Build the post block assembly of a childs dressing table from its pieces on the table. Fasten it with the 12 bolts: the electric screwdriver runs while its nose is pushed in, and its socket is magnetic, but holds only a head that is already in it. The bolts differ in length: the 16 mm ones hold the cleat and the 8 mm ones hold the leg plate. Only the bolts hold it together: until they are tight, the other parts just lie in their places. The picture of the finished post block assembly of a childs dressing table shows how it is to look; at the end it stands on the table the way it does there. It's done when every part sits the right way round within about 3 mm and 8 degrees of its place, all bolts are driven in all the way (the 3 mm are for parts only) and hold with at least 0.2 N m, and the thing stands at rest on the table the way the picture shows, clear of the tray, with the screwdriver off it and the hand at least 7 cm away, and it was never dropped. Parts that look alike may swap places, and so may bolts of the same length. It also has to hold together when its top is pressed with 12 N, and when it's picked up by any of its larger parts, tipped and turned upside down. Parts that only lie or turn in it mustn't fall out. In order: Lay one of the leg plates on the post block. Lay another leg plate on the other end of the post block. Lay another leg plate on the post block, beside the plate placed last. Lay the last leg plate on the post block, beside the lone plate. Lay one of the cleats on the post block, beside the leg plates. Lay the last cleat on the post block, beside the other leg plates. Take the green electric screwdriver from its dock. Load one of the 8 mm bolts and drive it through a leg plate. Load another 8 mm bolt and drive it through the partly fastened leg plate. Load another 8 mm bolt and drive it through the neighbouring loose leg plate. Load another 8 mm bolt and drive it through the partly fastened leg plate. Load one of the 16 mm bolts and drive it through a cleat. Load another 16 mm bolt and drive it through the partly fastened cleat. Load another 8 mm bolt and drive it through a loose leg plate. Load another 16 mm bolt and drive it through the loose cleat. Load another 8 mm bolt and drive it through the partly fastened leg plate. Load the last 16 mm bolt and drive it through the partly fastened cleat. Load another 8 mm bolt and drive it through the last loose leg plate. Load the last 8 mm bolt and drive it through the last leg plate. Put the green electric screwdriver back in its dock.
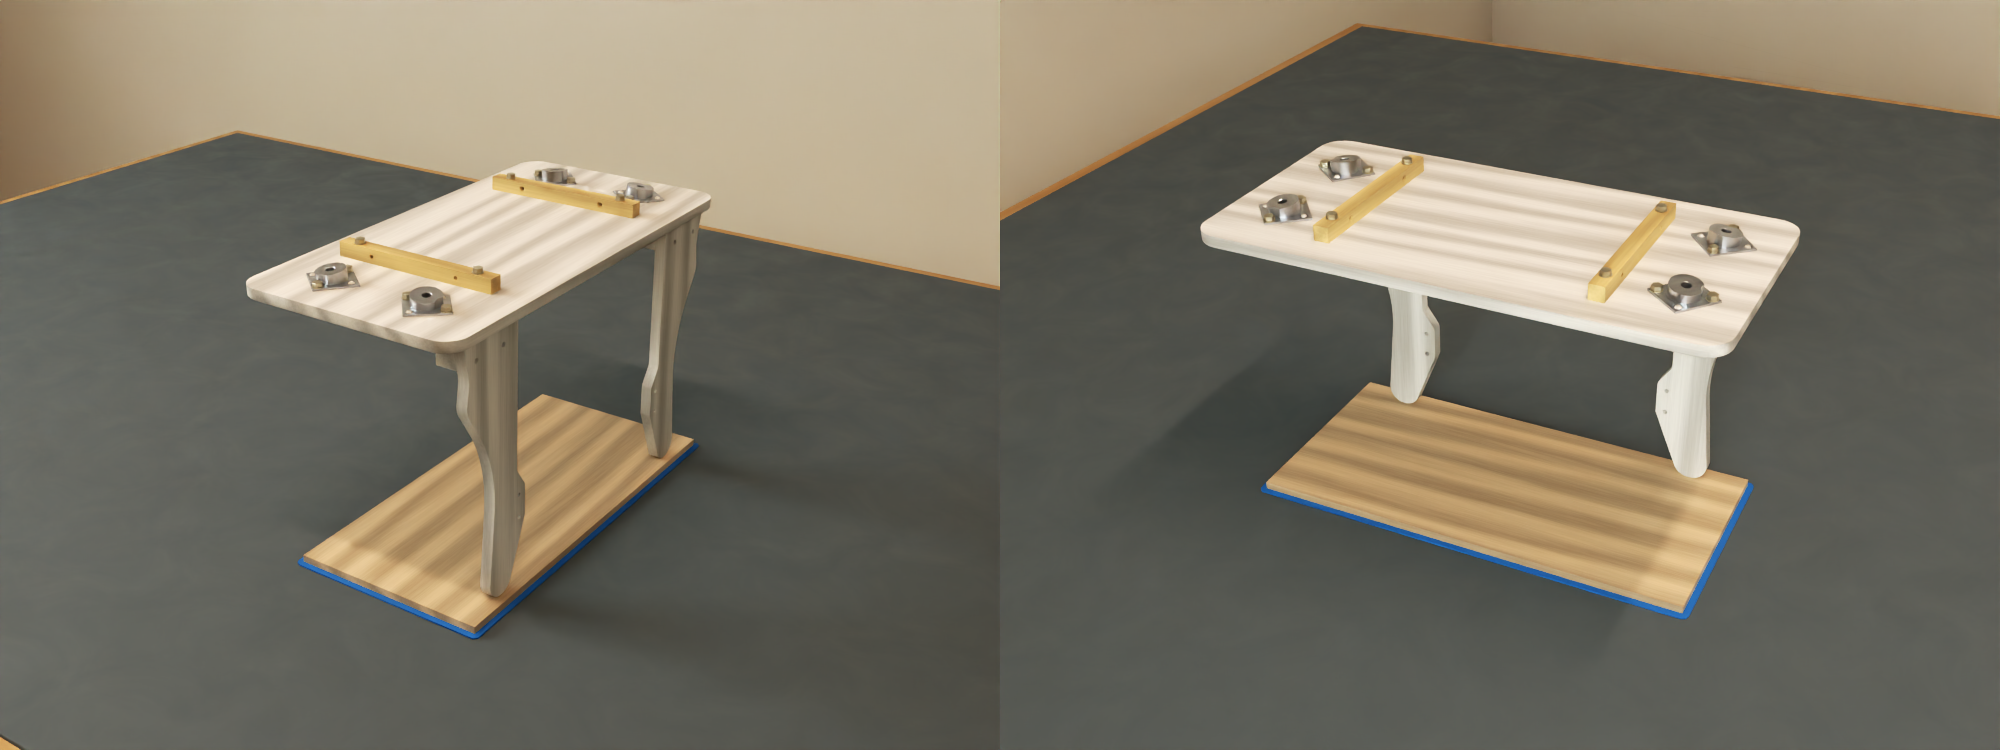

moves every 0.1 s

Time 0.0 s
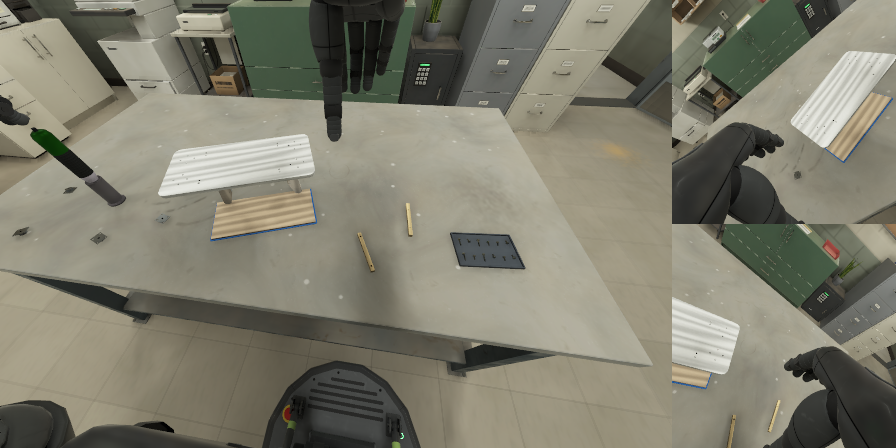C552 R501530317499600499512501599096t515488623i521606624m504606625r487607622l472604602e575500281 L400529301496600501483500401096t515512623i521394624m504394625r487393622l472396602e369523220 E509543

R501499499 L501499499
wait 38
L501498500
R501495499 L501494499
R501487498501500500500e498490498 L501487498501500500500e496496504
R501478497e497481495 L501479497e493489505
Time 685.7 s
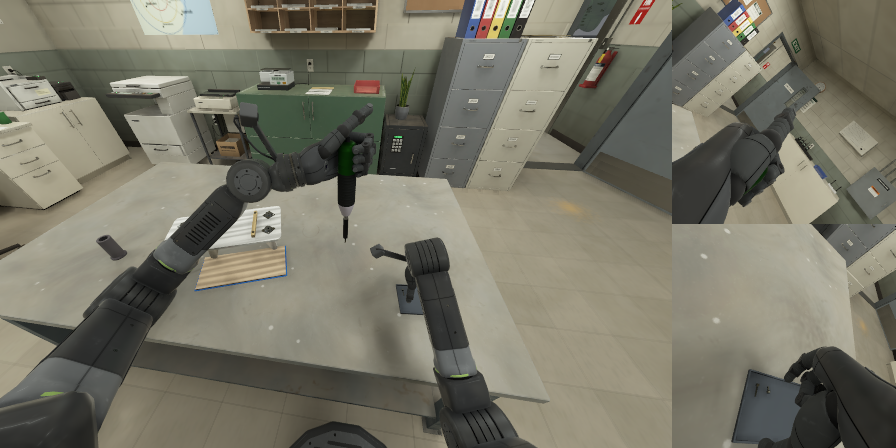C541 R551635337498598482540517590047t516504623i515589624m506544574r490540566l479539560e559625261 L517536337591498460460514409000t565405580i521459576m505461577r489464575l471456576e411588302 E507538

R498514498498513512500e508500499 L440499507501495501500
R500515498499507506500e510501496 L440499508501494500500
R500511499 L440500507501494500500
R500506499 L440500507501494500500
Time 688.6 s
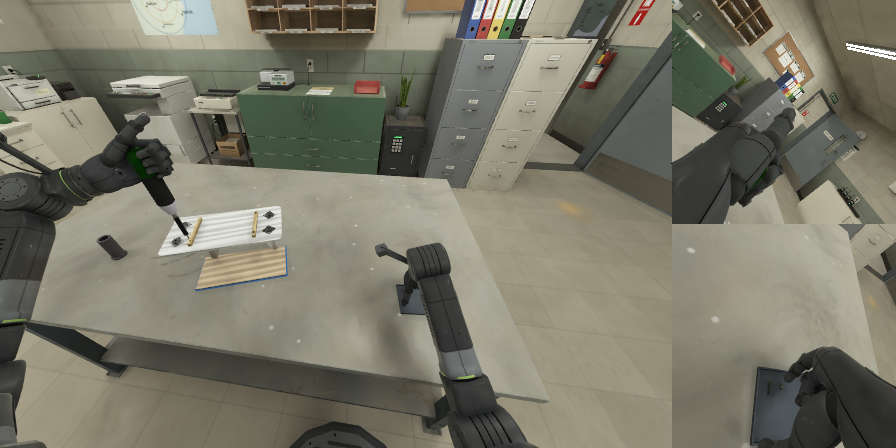C541 R550641337489598482546521586047t516504623i515589624m506544574r490540566l479539560e563626260 L420543351600497493494515401000t565405580i521460576m505461577r489464575l471456576e379589265 E507538

hold
hold
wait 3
L501499498
L502500497
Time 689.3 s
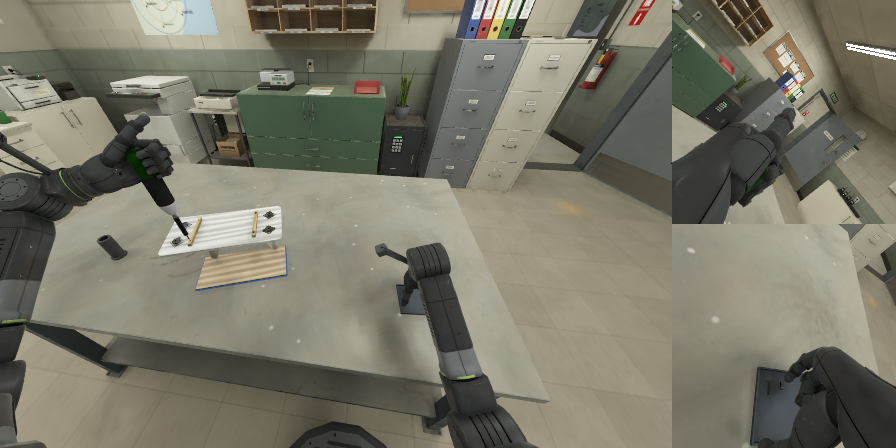C541 R550641337489598482546521586047t516504623i515589624m506544574r490540566l479539560e563626260 L420543351600497493494515401000t565405580i521460576m505461577r489464575l471456576e379589265 E507538

L502501497
L502500498
L501499499
L501499500
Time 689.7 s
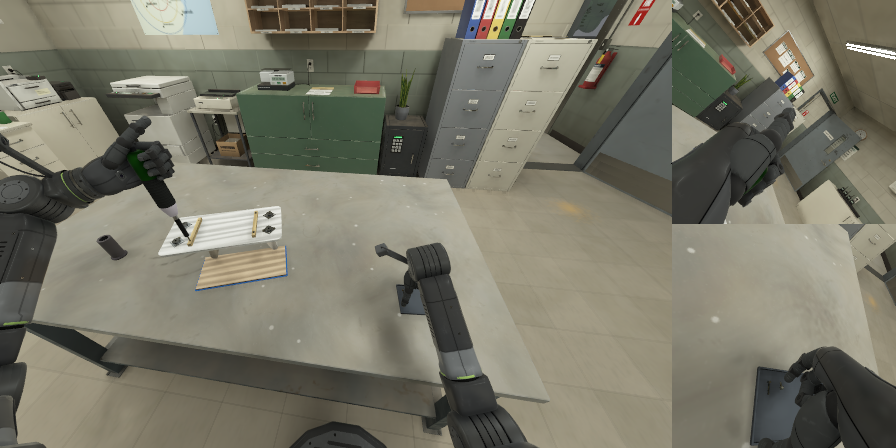C541 R550641337489598482546521586047t516504623i515589624m506544574r490540566l479539560e563626260 L420544351600497493494515401000t565405580i521460576m505461577r489464575l471456576e379590265 E507538

hold
L501499500
L500499499
L500499499
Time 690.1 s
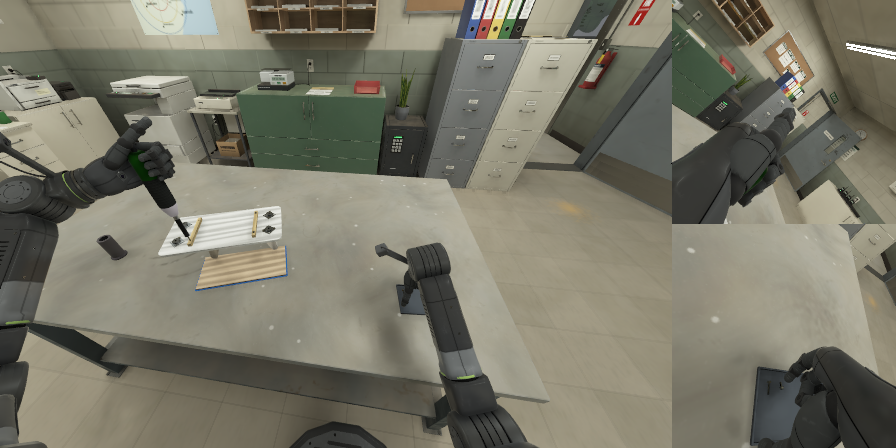C541 R550641337489598482546521586047t516504623i515589624m506544574r490540566l479539560e563626260 L420544352600497493494515401000t565405580i521460576m505461577r489465575l471456576e379590265 E507538

L500499499
L501499499
hold
L502499498
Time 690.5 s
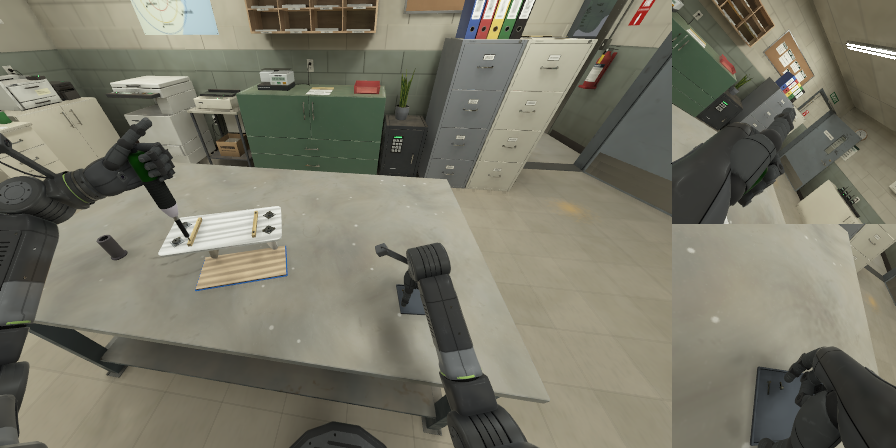C541 R550641337489598482546521586047t516504623i515589624m506544574r490540566l479539560e563626260 L420545352600497493494515401000t565405580i521460576m505461577r489464575l471456576e379590265 E507538

L502499498
L502499498
L502500498
L502502498
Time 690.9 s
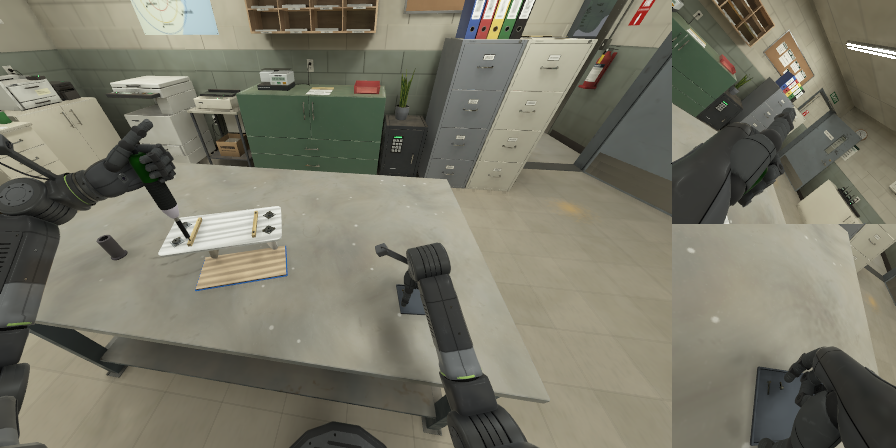C541 R550641337489598482546521586047t516504623i515589624m506544574r490540566l479539560e563626260 L420546351600497493494515401000t565405580i521460576m505461577r489464575l471456576e379591265 E507538

L501504499
L501504499
L501504499
L501498499
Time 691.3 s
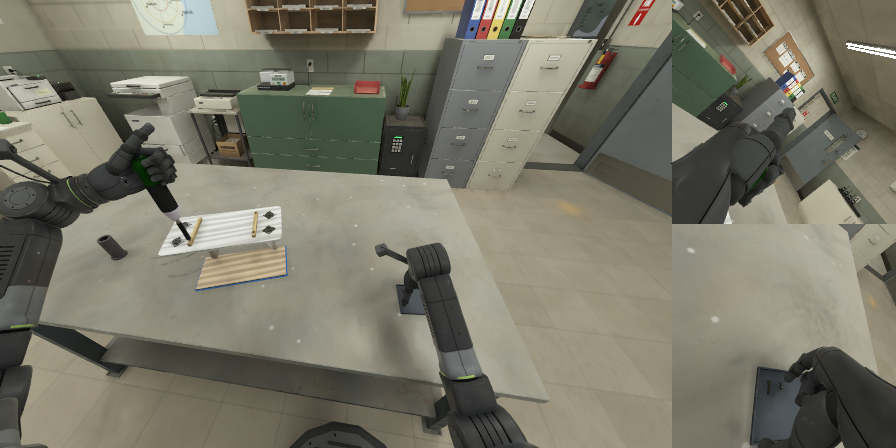C541 R550641337489598482546521586047t516504623i515589624m506544574r490540566l479539560e563626260 L420547351600498493494515401000t565405580i521460576m505461577r489464575l471456576e380592265 E507538

Lm500499494
hold
L501498499
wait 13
L502500499
L502502499
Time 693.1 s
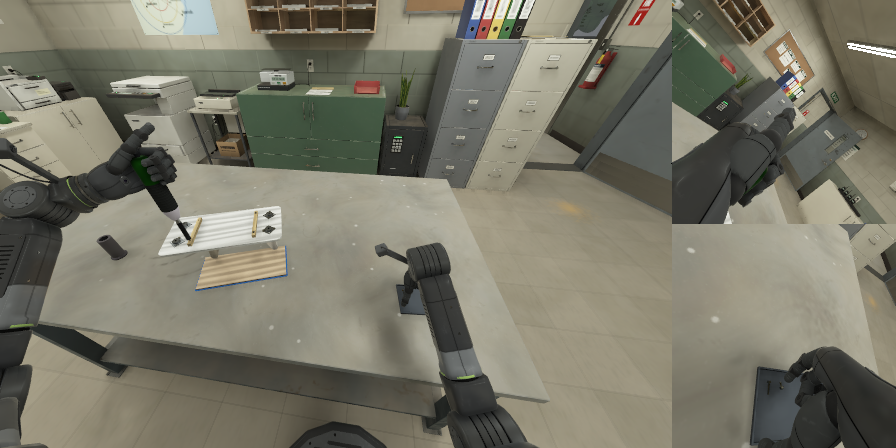C541 R550641337489598482546521586047t516504623i515589624m506544574r490540566l479539560e563626260 L420547352600498493494515401000t565405580i521460576m505461576r489465575l471456576e380592265 E507538

L503504499
L503504499
hold
L502503500
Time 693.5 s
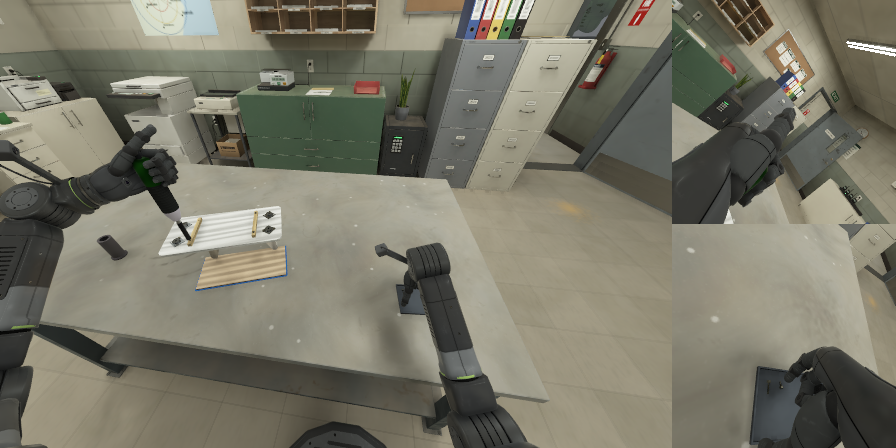C541 R550641337489598482546521586047t516504623i515589624m506544574r490540566l479539560e562626261 L420548351600499493493515401000t565405580i521460576m505461576r489465575l471456576e380592265 E507538

L502503500
L503504500
hold
hold
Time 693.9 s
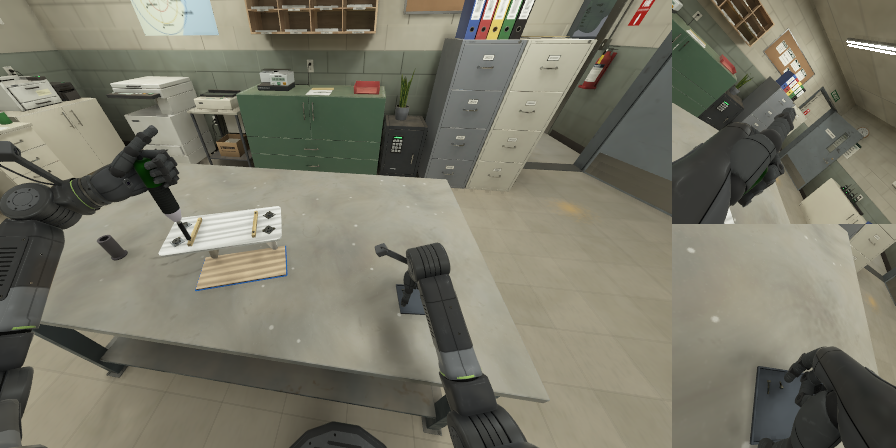C541 R550641337489598482546521586047t516504623i515589624m506544574r490540566l479539560e562626261 L421548351600499493493515401000t565405580i521460576m505461576r489465575l471456576e380592265 E507538

hold
hold
hold
hold
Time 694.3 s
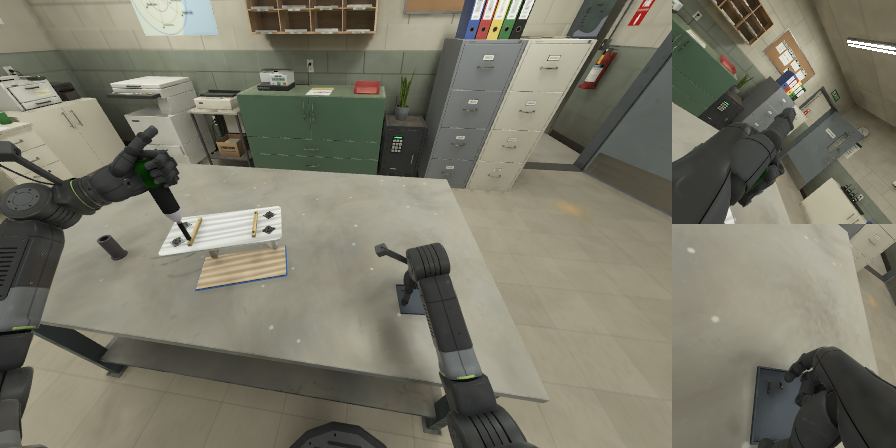C541 R550641337489598482546521586047t516504623i515589624m506544574r490540566l479539560e562626261 L421548351600500493493515401000t565405580i521460576m505461576r489465575l471456576e380592265 E507538

hold
L502503501e517519510
R501501500
R501504500e505500499 L502504501
